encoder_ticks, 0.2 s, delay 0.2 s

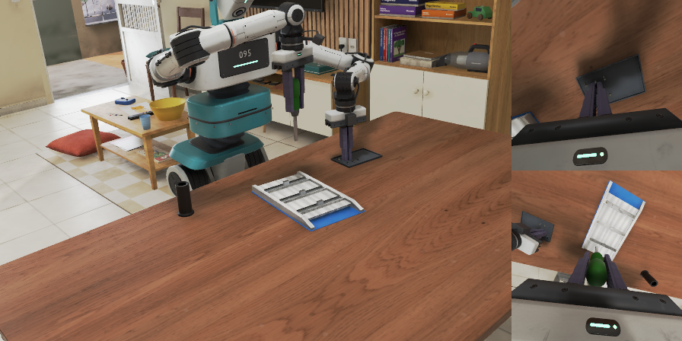R joints 110 18 -86 95 -70 99 -108, 406 -34 262, 0 -1 -100, 13 -99 1, 35. L joints 53 54 -66 122 68 -95 42, 371 226 15, 1 1 -100, 35 94 1, 4. Torso joints 301. Base. Camera 1553 -1097 722, -73 57 -39, 64 77 -7
3301,2256,1071,3131,1254,3171,817,35,2654,2660,1300,3434,2825,962,2525,4,301,0,0,2048

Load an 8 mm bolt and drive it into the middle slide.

3291,2165,1073,3028,1230,3168,750,0,2652,2661,1299,3433,2824,964,2525,7,301,0,0,2048
